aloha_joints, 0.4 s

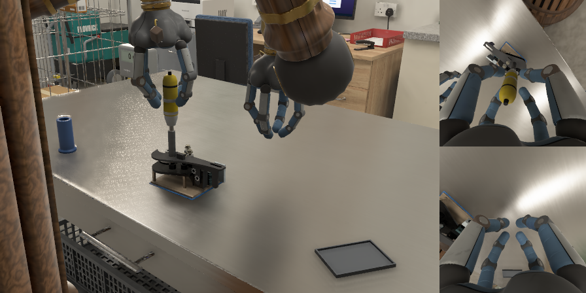R joints 52 29 -62 87 26 -101 121, 664 -345 107, -1 0 -100, -34 -94 0, 28, tips 0 -24 179, 23 0 179, 0 23 179, -24 0 179. L joints 13 37 -70 101 39 -106 37, 541 -120 211, 0 -9 -100, -85 52 -5, 49, tips 0 34 179, 38 1 179, -1 -34 179, -33 1 179. Torso joints 512. Base. Camera -404 -375 488, 92 14 -37, 15 -99 1
[0.225, 0.642, -1.223, 1.762, 0.680, -1.841, 0.642, 0.25, 0.000, 0.034, 0.179, 0.038, 0.001, 0.179, -0.001, -0.034, 0.179, -0.033, 0.001, 0.179, 0.912, 0.514, -1.074, 1.525, 0.458, -1.768, 2.111, 0.14, 0.000, -0.024, 0.179, 0.023, 0.000, 0.179, 0.000, 0.023, 0.179, -0.024, 0.000, 0.179, 0.512, 0.000, 0.000, 0.000]

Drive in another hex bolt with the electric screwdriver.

[0.169, 0.689, -1.222, 1.737, 0.689, -1.889, 0.685, 0.25, 0.000, 0.033, 0.178, 0.035, 0.000, 0.179, -0.001, -0.034, 0.179, -0.034, 0.001, 0.179, 0.912, 0.515, -1.073, 1.525, 0.458, -1.769, 2.111, 0.14, 0.000, -0.024, 0.179, 0.024, 0.000, 0.179, 0.000, 0.023, 0.179, -0.024, 0.000, 0.178, 0.511, 0.000, 0.000, 0.000]
